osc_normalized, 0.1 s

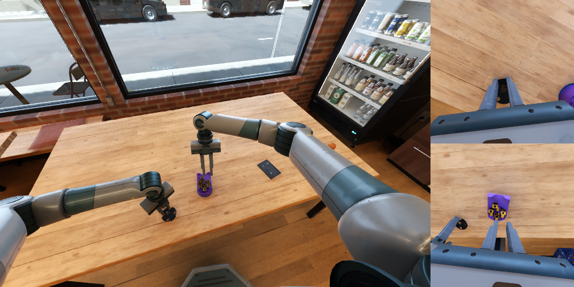R 562 -27 123, -38 0 -93, -3 -100 1, 23. L 456 191 18, 5 5 -100, 70 -72 0, 23. Base. Camera 136 -9 778, 68 -9 -73, -13 -99 0

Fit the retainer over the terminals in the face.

[-0.006, -0.004, 0.009, 0.048, 0.002, -0.021, 0.64, -0.001, 0.000, 0.016, 0.000, 0.000, 0.000, 1.00, 0.000, 0.000, 0.000]
